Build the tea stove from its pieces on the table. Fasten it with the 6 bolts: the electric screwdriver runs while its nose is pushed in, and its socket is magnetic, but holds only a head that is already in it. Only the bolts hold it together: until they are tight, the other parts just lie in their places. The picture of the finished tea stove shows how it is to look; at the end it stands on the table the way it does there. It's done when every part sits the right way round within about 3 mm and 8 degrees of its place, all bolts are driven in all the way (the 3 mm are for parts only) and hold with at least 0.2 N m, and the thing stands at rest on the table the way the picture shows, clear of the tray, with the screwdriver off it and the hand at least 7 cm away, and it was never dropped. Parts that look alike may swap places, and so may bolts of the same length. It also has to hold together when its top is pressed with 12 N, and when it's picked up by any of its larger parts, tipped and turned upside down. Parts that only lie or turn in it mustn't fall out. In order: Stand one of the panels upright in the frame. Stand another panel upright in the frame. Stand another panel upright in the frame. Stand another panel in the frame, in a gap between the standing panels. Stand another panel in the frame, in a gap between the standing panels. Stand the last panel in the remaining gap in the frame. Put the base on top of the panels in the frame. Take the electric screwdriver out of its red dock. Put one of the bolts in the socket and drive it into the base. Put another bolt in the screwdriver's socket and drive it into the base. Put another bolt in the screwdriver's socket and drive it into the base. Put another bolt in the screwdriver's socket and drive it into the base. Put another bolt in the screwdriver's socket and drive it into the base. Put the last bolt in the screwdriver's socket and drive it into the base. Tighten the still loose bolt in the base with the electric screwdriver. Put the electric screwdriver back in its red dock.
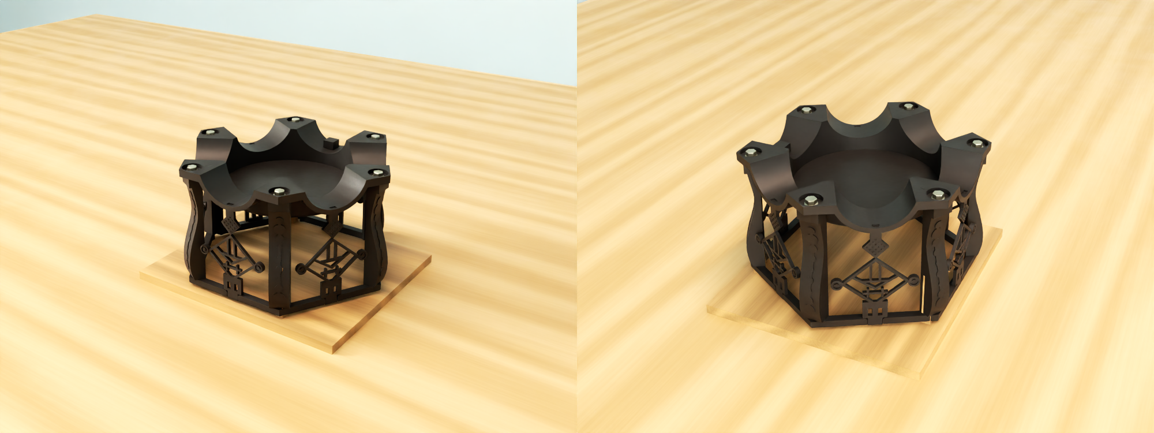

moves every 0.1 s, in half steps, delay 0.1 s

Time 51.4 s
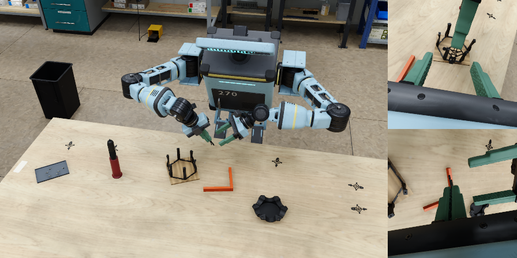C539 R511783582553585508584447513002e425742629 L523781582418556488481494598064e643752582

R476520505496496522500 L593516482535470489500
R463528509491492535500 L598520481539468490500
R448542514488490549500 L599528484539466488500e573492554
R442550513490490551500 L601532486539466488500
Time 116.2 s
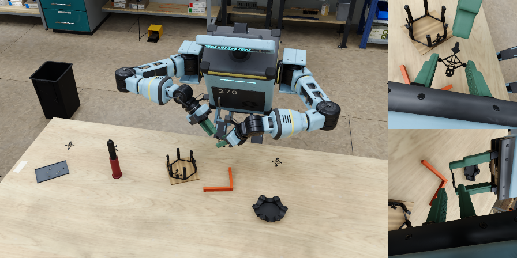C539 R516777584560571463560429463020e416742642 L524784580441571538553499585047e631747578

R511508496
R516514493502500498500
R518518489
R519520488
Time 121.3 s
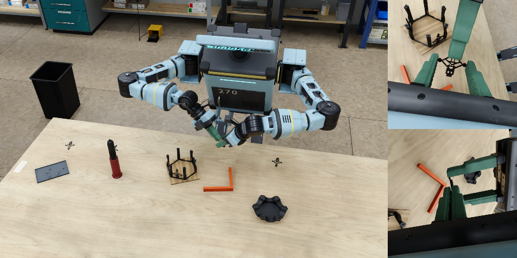C539 R522782581561570463559429462002e420745636 L524784580441571537553499585047e631747578

hold
hold
hold
L502496498
L509488496
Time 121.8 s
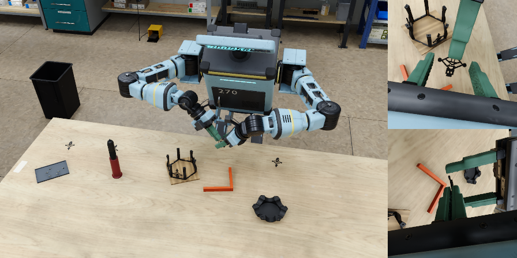C539 R522782581561570463559429462002e420745636 L524784580441571537552499585060e631747578

L518478489
L528468485
R498502500502500502500 L526470485
R494502501 L516482491
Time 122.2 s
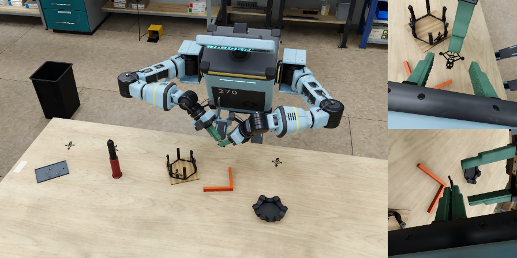C539 R522782581560571463559429462002e420745636 L528779578440571537552499585060e634745579

R477506503507502507500 L505492495
R454514507511506515500 L501498496
R428522512518508524500e485480525 L500500500
R405528517522510531500 Le500502500
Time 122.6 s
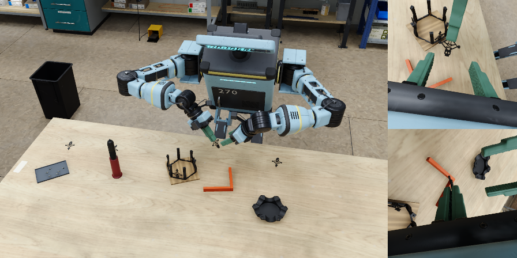C539 R515785583553578466564437455002e418744638 L529777576441571537552499585060e635744579

R394530521528510534500e482478529
R391534525529510537500
R389522522527510538500
R391522525527512536500
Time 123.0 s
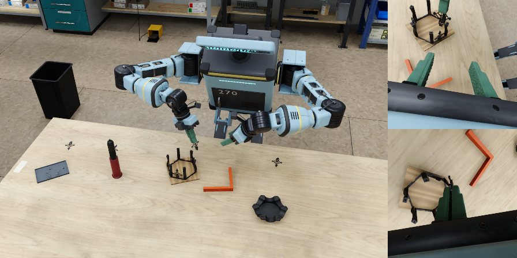C539 R492791587529594480572465440002e414740644 L529777577441571537552499585060e635745579

R402524521526512534500e496486509
R415530517524510531500
R438538512518506524500
R462544508511504515500
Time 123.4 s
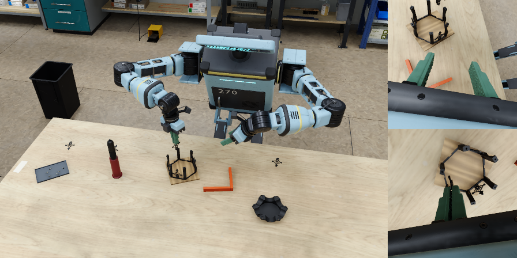C539 R472797592506600497572494431002e413738647 L529777577441571537552499585060e635744579

R481536504504502509500
R494526501501500504500
R500514500
hold
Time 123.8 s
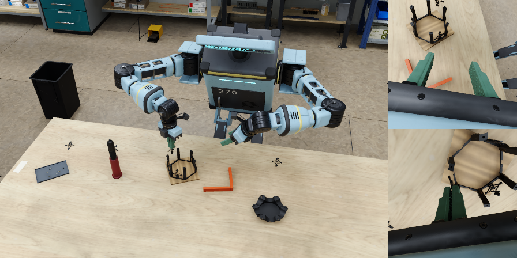C539 R468804593500600501571500430002e413740647 L529777577441571537552499585060e635744579

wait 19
R500502500
hold
R500504498
R502510498
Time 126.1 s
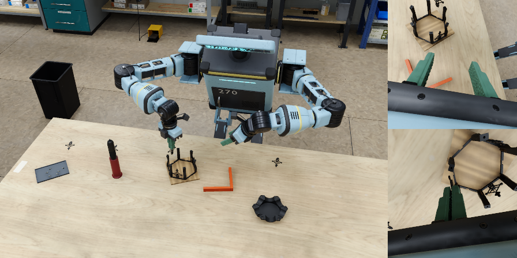C539 R468804593500600501571500430002e413741646 L529777577441571537552499585060e635744579

R502520500
R500532502
R500538500498500500500
R502536500e503508496
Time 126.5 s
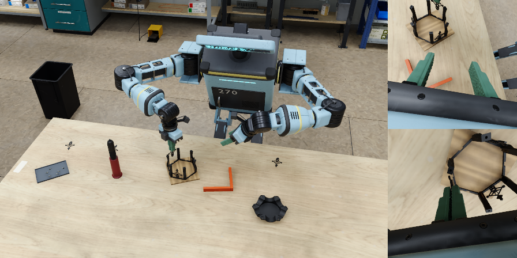C539 R468809593500600501571500430002e413743646 L529777577441571537552499585060e635744579

R504532501
R502522500
R502514502
hold
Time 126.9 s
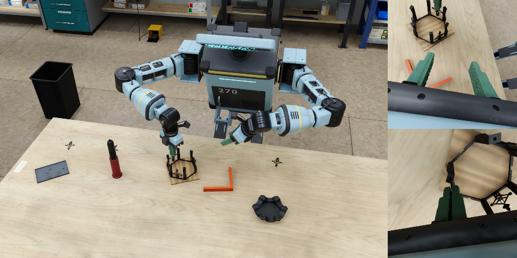C539 R469815593500600500571500430002e414745645 L529777577441571537552499585060e635744579

hold
hold
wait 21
R498502500
hold
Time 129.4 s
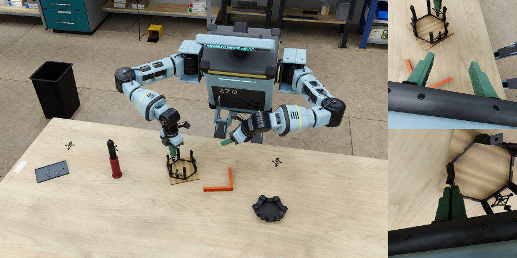C539 R469816593500600500571500430002e414745645 L529777577441571537552499585060e635744579

R498502500
R500502498
R500504498
R500504498
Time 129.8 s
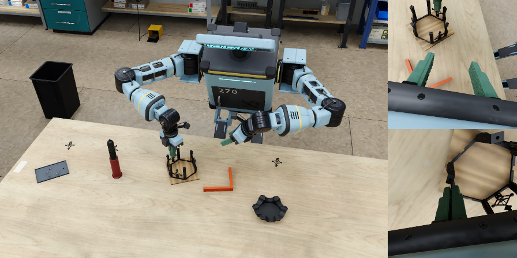C539 R469817593500600500571500430002e414745645 L529777577441571537552499585060e635744579

R498506498
hold
R498504498
hold
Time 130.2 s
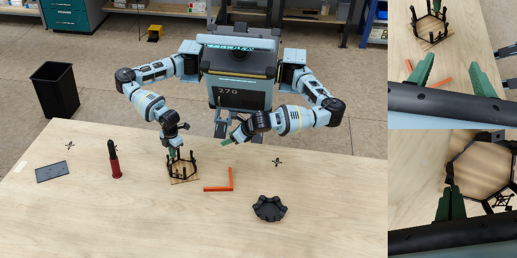C539 R468817593501600500571500430002e414746645 L529777577441571537552499585060e635744579

hold
R498504498500500502500
hold
hold
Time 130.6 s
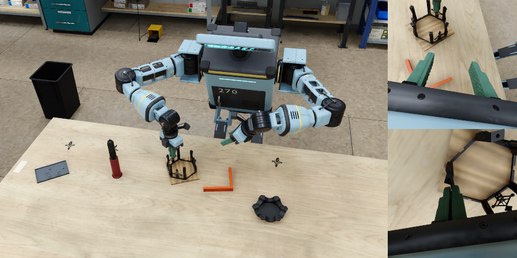C539 R468817592500600501571500430002e414746645 L529777577441571537552499585060e635744579

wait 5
R496502499
R498498500
R502494502
R504492503
hold
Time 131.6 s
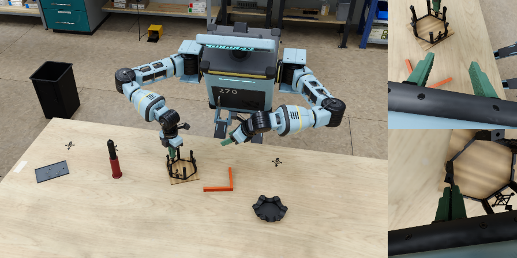C539 R468817592500600500571500430002e414745645 L529777577441571537552499585060e635744579

R500498500
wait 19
R502500500
hold
R500502502
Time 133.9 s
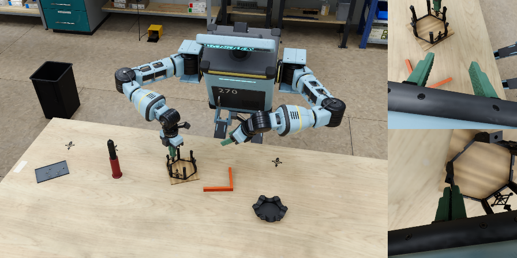C539 R469816593500600500571500430002e414745645 L529777577441571537552499585060e635744579

hold
R500504500
R500506500
R498506500498500502500
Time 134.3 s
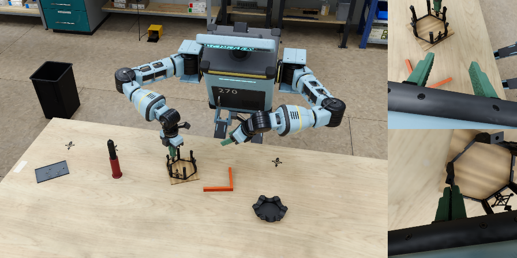C539 R469817593500600500571500430002e414745645 L529777577441571537552499585060e635744579

R496504499
R498504500500500500500
R498504498
hold
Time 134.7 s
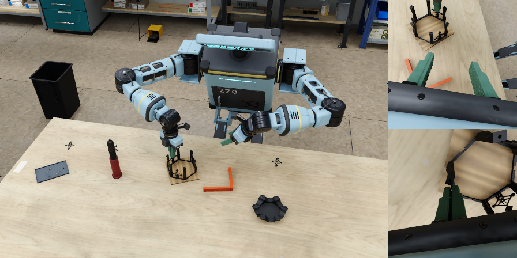C539 R468817593499600499571500430002e414746645 L529777577441571537552499585060e635744579

R498502498
hold
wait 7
R500502498500496502500
R502502498500494502500
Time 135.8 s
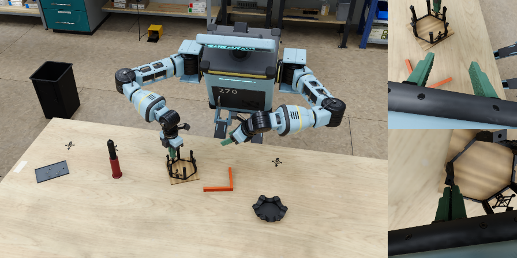C539 R468818593500600500571500430002e414746645 L529777577441571537552499585060e635744579

R502504498500494500500
R502504500
R502504500498498500500
R502504500498498500500
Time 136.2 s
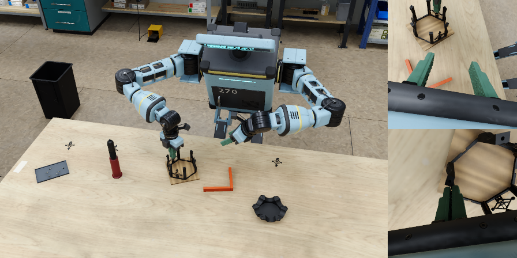C539 R468818593499600500574501433002e414746644 L529777577441571537552499585060e635744579

hold
hold
R502504498
R502504498500500498514
R502504498500500498513
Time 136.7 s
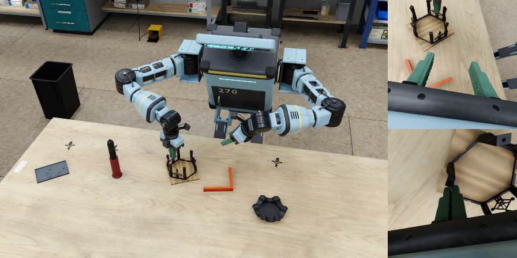C539 R468818593499600500574501433002e414746644 L529777577441571537552499585060e635744579

hold
hold
hold
hold
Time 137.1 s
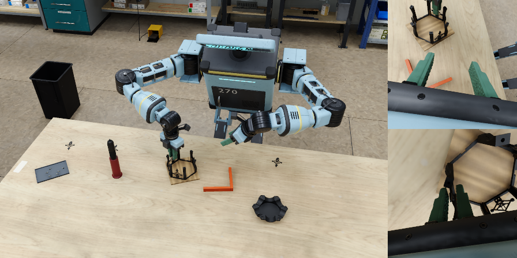C539 R469819592499600500574500433015e414747644 L529777577441571537552499585060e635744579

hold
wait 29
R500500500500500500485
hold
hold
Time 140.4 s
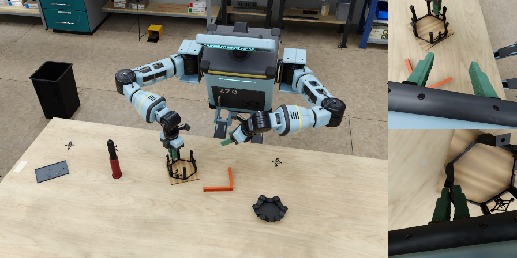C539 R469819592499600500574500433003e414747644 L529777577441571537552499585060e635744579

hold
hold
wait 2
R500498500498502500500
hold
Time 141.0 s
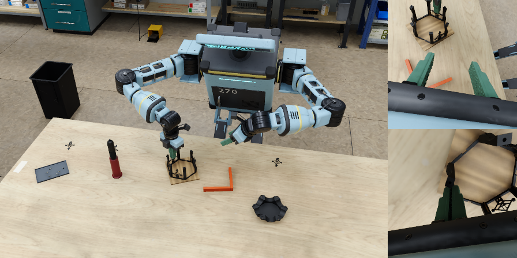C539 R468819593499600500574501433002e414747644 L529777577441571537552499585060e635744579

R502500500
R502502500500498498500
hold
R502504498
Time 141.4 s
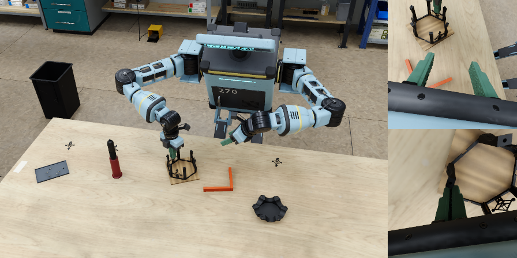C539 R468819593499600500574500433002e414747644 L529777577441571537552499585060e635744579

hold
hold
R500504500
R500504500500500500514
R500504500500500500513
